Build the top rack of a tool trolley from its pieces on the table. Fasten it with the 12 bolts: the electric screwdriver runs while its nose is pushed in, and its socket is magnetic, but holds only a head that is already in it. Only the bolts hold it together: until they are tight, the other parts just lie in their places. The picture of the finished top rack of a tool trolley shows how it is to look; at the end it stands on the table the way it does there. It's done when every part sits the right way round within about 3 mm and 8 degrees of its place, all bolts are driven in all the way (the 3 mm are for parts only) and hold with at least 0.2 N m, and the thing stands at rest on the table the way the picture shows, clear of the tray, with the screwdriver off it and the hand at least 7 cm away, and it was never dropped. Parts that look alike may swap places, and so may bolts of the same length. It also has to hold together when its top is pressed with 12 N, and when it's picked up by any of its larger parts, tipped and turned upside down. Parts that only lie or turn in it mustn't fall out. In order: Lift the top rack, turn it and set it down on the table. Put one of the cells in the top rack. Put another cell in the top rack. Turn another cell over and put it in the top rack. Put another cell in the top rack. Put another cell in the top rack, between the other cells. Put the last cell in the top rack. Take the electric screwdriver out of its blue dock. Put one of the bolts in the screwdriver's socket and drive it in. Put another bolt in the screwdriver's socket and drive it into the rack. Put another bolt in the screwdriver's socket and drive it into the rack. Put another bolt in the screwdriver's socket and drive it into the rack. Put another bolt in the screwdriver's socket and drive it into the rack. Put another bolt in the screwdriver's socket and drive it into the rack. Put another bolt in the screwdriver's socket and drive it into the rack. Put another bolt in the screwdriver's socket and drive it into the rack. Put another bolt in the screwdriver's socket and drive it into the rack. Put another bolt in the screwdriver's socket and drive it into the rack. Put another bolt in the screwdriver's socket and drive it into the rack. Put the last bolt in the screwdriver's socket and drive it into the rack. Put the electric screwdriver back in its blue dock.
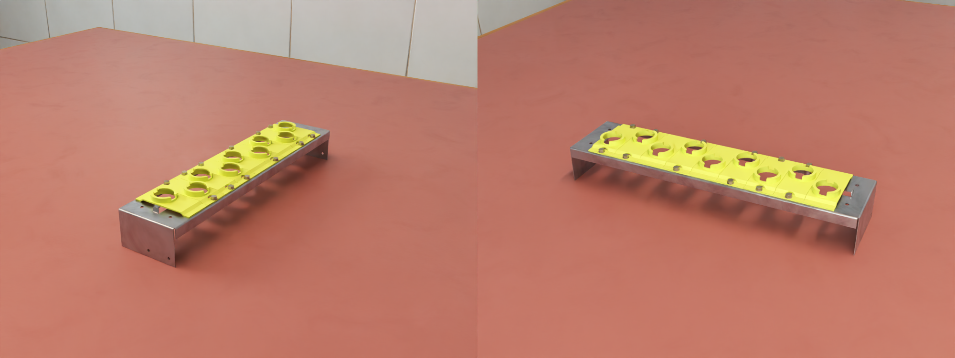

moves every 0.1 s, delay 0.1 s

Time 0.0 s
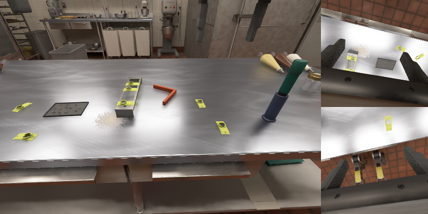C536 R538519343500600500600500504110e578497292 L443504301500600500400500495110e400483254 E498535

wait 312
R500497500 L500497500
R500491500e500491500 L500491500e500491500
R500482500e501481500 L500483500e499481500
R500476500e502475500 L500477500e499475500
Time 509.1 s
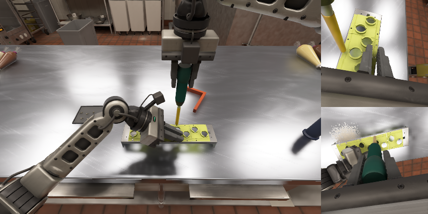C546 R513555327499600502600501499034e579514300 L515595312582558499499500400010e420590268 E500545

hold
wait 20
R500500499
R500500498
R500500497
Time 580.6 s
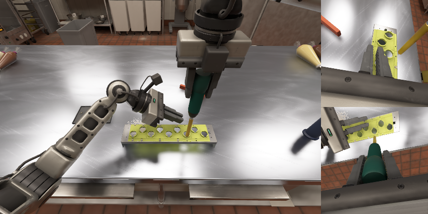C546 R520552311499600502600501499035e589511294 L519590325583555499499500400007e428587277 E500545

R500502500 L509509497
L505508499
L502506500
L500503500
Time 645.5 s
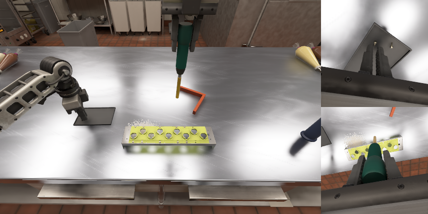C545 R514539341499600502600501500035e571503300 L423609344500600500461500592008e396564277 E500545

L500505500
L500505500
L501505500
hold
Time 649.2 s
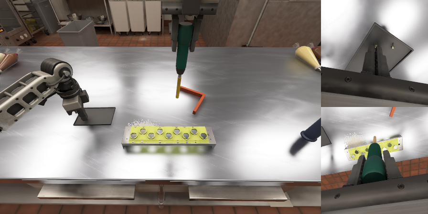C545 R514539341499600502600501500035e571503299 L424608343502600501465500594002e395563277 E500545

L518487500504523491500
L523491500505529488500
L526495499506533487500
L527497499507534487500
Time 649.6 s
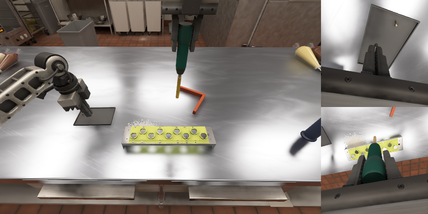C545 R514539341499600502600501500035e571503300 L433603343518598504503495600002e394563276 E500545

L528496499509534487500
L527495499511534487500
L526495499513533487500
L526495499516532487500
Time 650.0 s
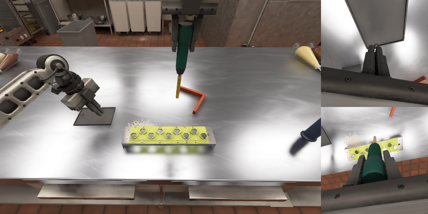C545 R514539341499600502600501500035e571503299 L444601343536593503545480587002e395565276 E500545

L527495499518531486500
L526495498518530486500
L525494499519529487500
L526494499521528487500
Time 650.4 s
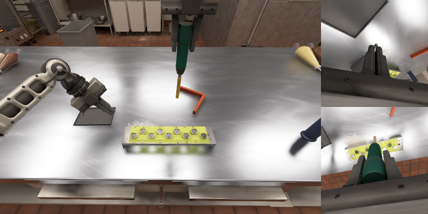C545 R514539341499600502600501500035e571503300 L457599342559581503572446543002e397569275 E500545

L526494499523527487500
L525495499525525487500
L526494499527523487500
R500497500 L526494499528522487500
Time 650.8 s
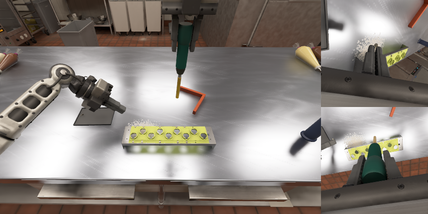C545 R514539341499600502600501500035e571503300 L467596342573568503568427497002e400572275 E500545

R500494499 L526493499528521486500e515517498
R500491499 L525493499529520487500
R500488500 L524494499531518487500
R500486500 L524493499532515487500
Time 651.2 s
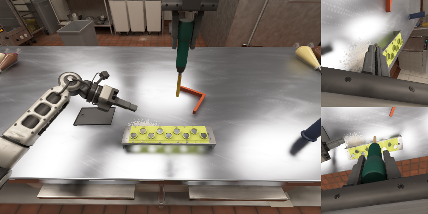C545 R514536341499600502600501500035e571502299 L478593342586551503544428446002e406579274 E500545

R498487499e495489496 L524494498532513487500
R496491499 L524493499533512487500
R494495500e493492497 L524493499534511487500
R491501500 L521494499530509488500
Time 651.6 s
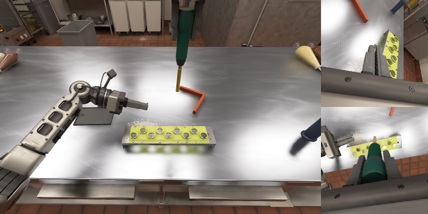C545 R513531341499600502600501500035e567497298 L490590341596528504514464408002e416587272 E500545

R489504500 L517495499525507490500
R487507500 L513497498519506493500
R487508500 L508498499512504495500
R487508500 L504498500
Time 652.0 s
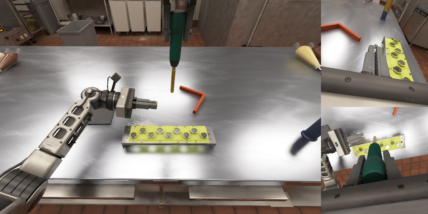C545 R508533341499600502600501500035e564498299 L497588341599514500501497400002e422589272 E500545

R487508500
R487508500 L500500500501500500500
R487508500
R489507500
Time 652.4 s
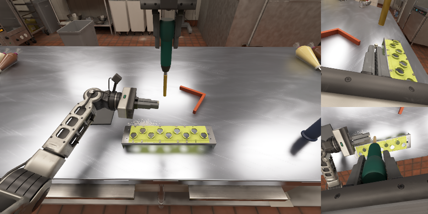C545 R502537341499600502600501500035e559500300 L498587341599512500500500400002e423589272 E500545

R491506500
R493504500
R495502500
hold
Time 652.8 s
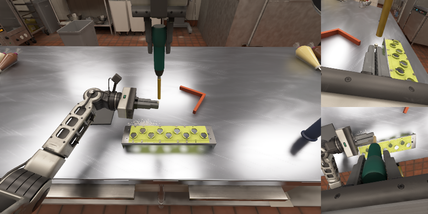C545 R498540341499600502600501500035e557501300 L498588341599512500500500400002e423589272 E500545

hold
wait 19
R500500499
R500502500
R500504501
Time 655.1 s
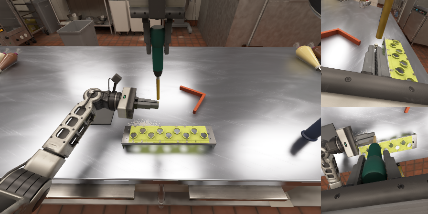C545 R498541341499600502600501500035e557501301 L498588341599512500500500400002e423589272 E500545

R500506501
R500506500 L500499500
R500504500
R500503500
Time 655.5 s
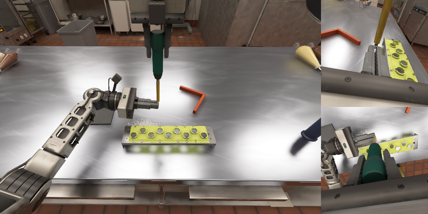C545 R498543341499600502600501500035e557502301 L498587341599512500500500400002e423589272 E500545

R500504500
R500505500
R500505500
R500506500
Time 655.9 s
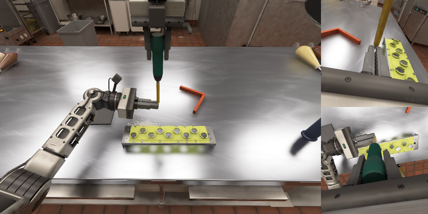C545 R498545341499600502600501500035e558503301 L498588341599513500500500400002e423589272 E500545

R500507500
R500507500
hold
hold
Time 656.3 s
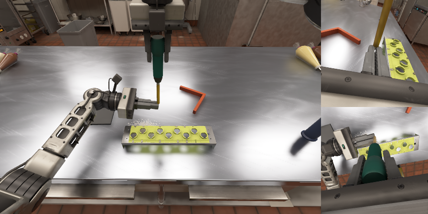C545 R498546341500600502600500500034e558503302 L498588341599513500500500400003e422589272 E500545

hold
R500502500
R500498500
R499496500
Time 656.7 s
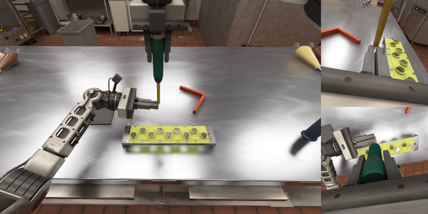C545 R498546341500600502600500500035e558503301 L498588341599513500500500400003e422589272 E500545

hold
R499501499
L500500499500500500497
hold
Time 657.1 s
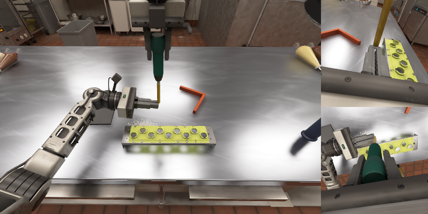C545 R498545341500600502600500500035e557503301 L498587341599513500500500400002e422589272 E500545

hold
hold
hold
L501499500
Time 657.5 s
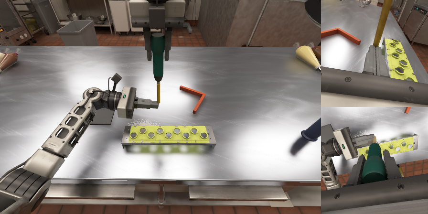C545 R498545341500600502600500500035e558503301 L498588341599513500500500400000e422589272 E500545

hold
Re501515506
hold
hold
